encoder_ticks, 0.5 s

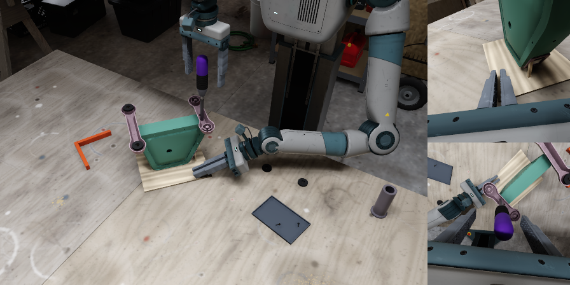R joints 101 31 -89 117 -79 92 -92, 501 -101 341, 1 -1 -100, -4 -100 1, 100. L joints 23 22 -57 101 -160 33 12, 584 -81 22, 56 -69 -46, -78 -63 -1, 8. Torso joints 754. Base. Camera 1266 411 976, -61 -38 -70, -53 84 0
3200,2404,1033,3381,1153,3092,1005,100,2306,2296,1395,3197,224,2420,2182,8,754,0,0,2048

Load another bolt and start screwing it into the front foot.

3200,2406,1035,3407,1118,3099,892,100,2313,2289,1379,3169,234,2451,2180,9,752,0,0,2048
